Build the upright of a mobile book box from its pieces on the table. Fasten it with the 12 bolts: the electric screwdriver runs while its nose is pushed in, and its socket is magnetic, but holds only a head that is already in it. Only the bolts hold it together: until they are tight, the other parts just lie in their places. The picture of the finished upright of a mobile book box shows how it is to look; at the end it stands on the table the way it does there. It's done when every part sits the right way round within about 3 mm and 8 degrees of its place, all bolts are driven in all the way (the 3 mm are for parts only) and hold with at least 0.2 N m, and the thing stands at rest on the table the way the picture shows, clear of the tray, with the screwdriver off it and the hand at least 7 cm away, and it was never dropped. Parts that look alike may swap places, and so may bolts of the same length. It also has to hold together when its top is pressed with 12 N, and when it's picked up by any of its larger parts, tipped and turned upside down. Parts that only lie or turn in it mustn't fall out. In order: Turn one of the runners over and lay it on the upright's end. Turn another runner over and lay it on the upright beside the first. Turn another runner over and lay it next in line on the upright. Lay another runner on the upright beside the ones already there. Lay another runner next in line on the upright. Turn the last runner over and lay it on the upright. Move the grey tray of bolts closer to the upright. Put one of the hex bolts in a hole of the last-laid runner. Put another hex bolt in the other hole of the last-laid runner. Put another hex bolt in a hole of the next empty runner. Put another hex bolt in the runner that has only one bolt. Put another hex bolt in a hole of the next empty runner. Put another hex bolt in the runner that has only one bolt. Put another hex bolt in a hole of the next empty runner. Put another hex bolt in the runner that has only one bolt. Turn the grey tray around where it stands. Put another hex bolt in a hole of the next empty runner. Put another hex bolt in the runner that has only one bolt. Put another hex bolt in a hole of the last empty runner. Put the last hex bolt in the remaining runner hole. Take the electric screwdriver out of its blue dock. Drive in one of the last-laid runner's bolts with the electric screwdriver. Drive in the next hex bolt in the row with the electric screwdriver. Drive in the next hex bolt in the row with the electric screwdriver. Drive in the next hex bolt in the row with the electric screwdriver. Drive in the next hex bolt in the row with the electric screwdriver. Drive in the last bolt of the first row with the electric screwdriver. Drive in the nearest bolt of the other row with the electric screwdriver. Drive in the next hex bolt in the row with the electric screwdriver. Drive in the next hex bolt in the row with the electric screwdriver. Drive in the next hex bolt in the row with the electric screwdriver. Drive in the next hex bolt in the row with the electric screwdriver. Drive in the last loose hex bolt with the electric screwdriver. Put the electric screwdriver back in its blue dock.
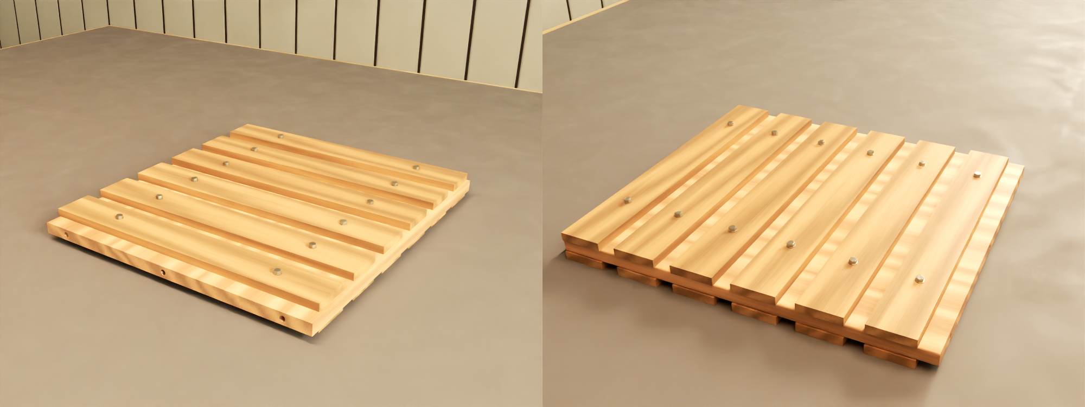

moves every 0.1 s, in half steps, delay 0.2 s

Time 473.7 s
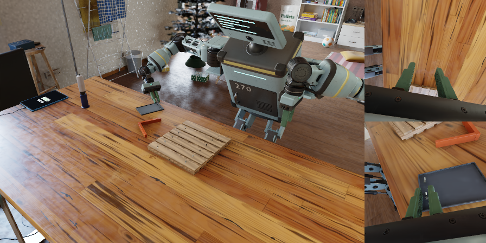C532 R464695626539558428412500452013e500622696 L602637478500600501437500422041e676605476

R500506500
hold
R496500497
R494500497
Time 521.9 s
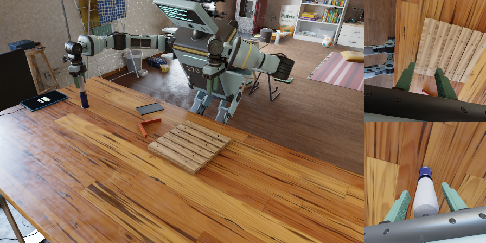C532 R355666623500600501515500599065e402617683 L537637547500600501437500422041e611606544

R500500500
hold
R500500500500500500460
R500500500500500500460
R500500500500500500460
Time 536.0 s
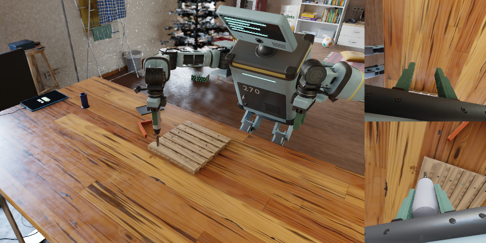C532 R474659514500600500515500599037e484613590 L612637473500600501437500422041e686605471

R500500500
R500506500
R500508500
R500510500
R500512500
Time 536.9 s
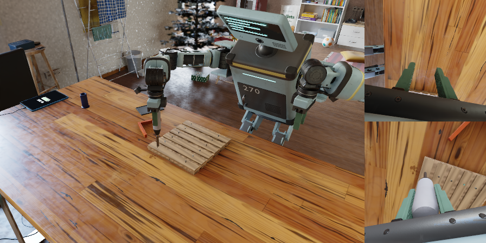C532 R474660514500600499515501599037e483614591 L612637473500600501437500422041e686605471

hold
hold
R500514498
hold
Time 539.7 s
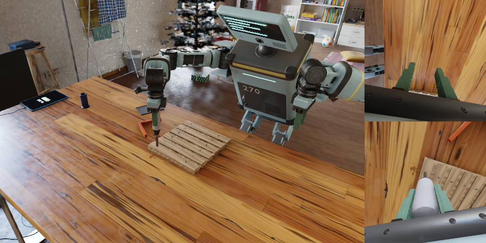C532 R474660514500600500515500599037e484614590 L612637473500600501437500422041e686605471

hold
hold
hold
R504514499
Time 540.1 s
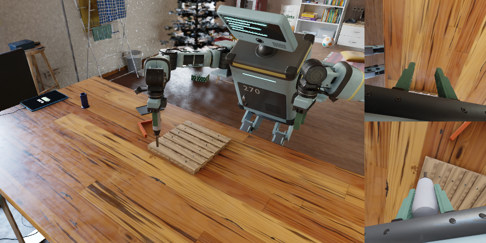C532 R473660514498600499515501599037e483614590 L612637473500600501437500422041e686605471

R499514496
hold
hold
hold
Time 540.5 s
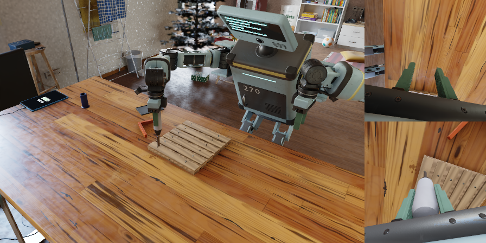C532 R474660513500600498515502599037e483614590 L612637473500600501437500422041e686605471

hold
hold
R498512498
R496500501
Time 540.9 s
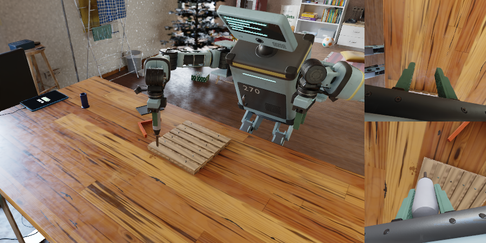C532 R474660514501600500515500599037e484614590 L612637473500600501437500422041e686605471

R497486504
R502480502
R502478498
R502482500
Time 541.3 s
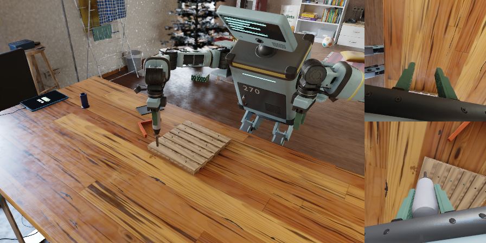C532 R474659514500600500515500599037e484613590 L612637473500600501437500422041e686605471

hold
hold
hold
hold
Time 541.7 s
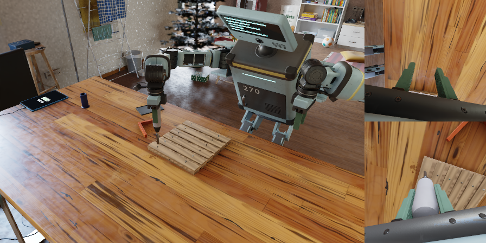C532 R474656514500600500515500599037e484612590 L612637473500600501437500422041e686605471

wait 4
R504492499
R513484496
R517482495
R515484497
R511490498500500498500
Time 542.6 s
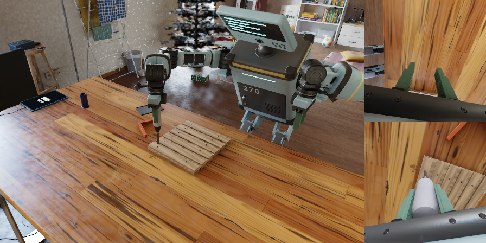C532 R476655514500600500515500599037e484611589 L612637473500600501437500422041e686605471

hold
hold
hold
hold
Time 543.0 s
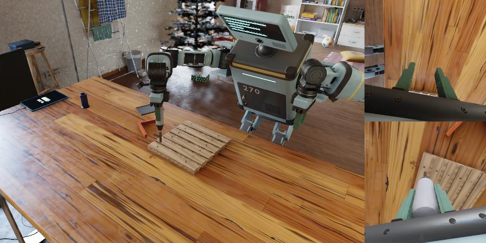C532 R477653513501600500515499599037e485610589 L612637473500600501437500422041e686605471

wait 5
R500500502
R496504501
R494506501
R494506499
R496506501
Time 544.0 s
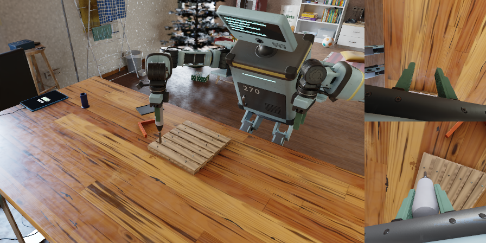C532 R477654513501600501515499599037e484611589 L612637473500600501437500422041e686605471

R496506501
R494506501
R494506501
R496506501
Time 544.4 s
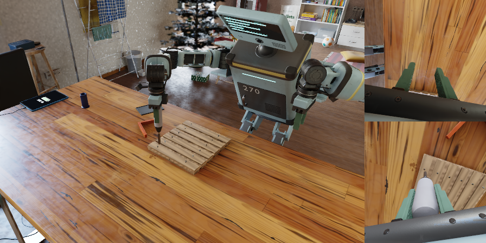C532 R475656513501600501515499599037e484612589 L612637473500600501437500422041e686605471

R495506503
R495506503
R496506501
R496506499
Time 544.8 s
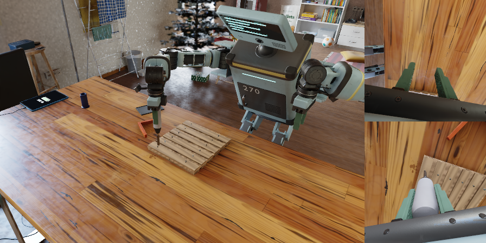C532 R474658514501600500515499599037e484613590 L612637473500600501437500422041e686605471

R498504500
R500504500
R500504500
R500498500
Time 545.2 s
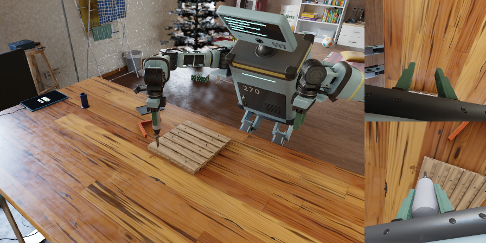C532 R474659514501600500515499599037e484614589 L612637473500600501437500422041e686605471

hold
hold
hold
hold
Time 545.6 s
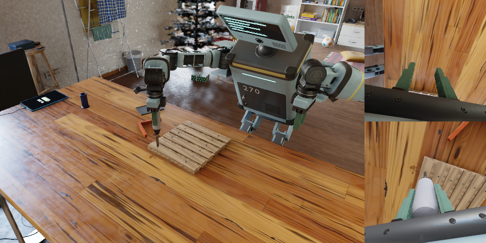C532 R474659514501600501515499599037e484614589 L612637473500600501437500422041e686605471

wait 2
R500500502
R500506502
R500510500
R500510500
R500510500
R500512500
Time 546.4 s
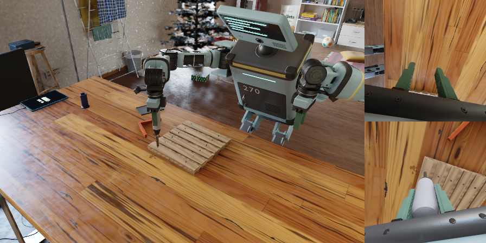C532 R474660514501600500515500599037e484614590 L612637473500600501437500422041e686605471

hold
R502510500
hold
R500512500
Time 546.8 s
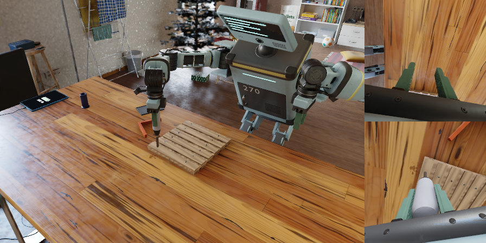C532 R474661514500600500515500599037e484614590 L612637473500600501437500422041e686605471

R500512500
R500512500
R502512500
hold
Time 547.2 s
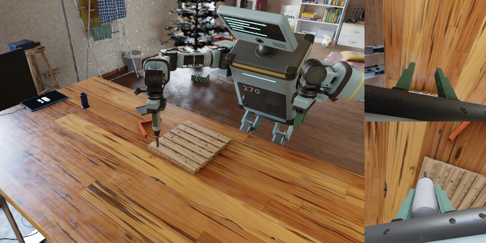C532 R474661514500600500515500599037e484614590 L612637473500600501437500422041e686605471

R500514500
hold
hold
hold
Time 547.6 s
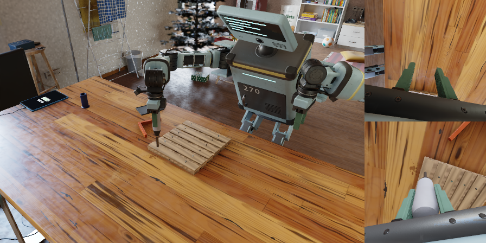C532 R474661514500600500515500599037e484615590 L612637473500600501437500422041e686605471

R500514500
hold
hold
R502514500
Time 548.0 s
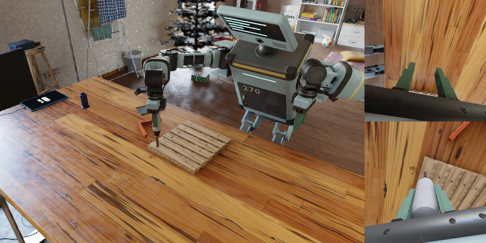C532 R474661514500600500515500599037e484615590 L612637473500600501437500422041e686605471

hold
R500516500
hold
R500514500
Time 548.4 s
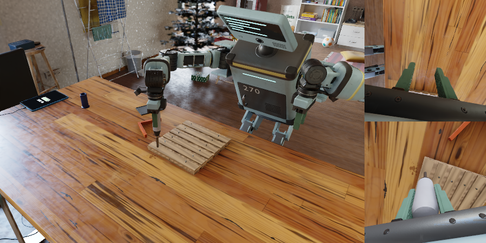C532 R474662514500600500515500599037e484615590 L612637473500600501437500422041e686605471

hold
hold
R500514500
hold
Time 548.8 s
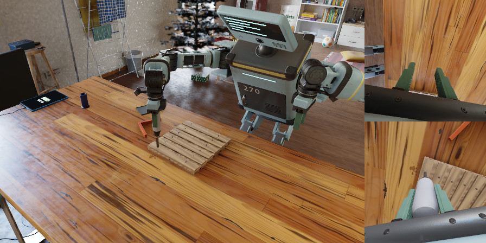C532 R474662514500600500515500599037e484615590 L612637473500600501437500422041e686605471

R500516500
hold
hold
hold
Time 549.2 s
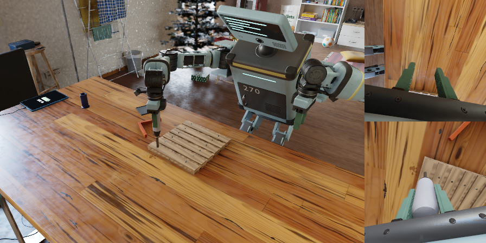C532 R474662514500600500515500599037e484615590 L612637473500600501437500422041e686605471

hold
hold
hold
hold
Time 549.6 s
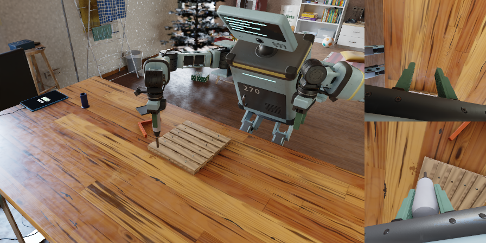C532 R474662514500600500514500599037e484615590 L612637473500600501437500422041e686605471

hold
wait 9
R500510500
R500490502
R505472507500500500500
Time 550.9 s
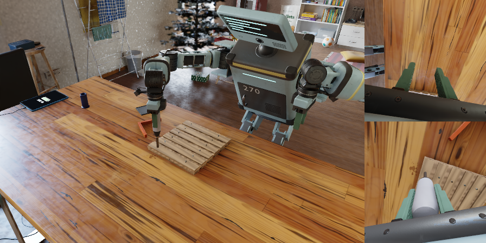C532 R474662514500600500515500599037e484615590 L612637473500600501437500422041e686605471

R520470524
R533472541
R534484545
R528496536
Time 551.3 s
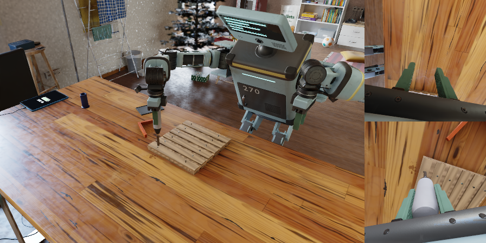C532 R477657518500600500515500599037e482613595 L612637473500600501437500422041e686605471

R518504522
R510508510
hold
R502502500
